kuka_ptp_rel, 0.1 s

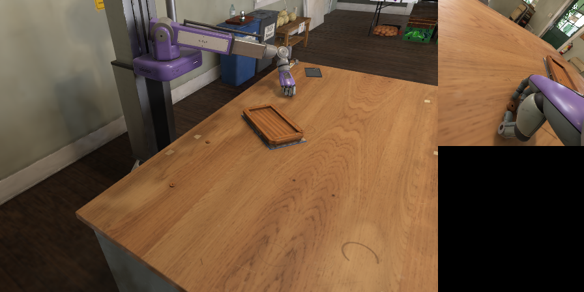R joints -37 78 149 -37 -72 93, 638 314 -4, 3 7 -100, 71 -70 -3, 13, tips 18 25 104, 17 70 104, 6 37 87, -8 32 79, -18 32 70. Torso joints 595. Base. Camera 1160 -1100 698, -47 67 -58, 82 57 -2

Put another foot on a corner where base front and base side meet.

GRIP(10.3)
SET_thumb({thumb_x 0.0, thumb_y -1.0, thumb_z 0.0})
SET_index({index_x 0.0, index_y 1.0, index_z 0.0})
SET_middle({middle_x 0.0, middle_y -0.1, middle_z -1.2})
SET_ring({ring_x 0.0, ring_y -0.9, ring_z -0.5})
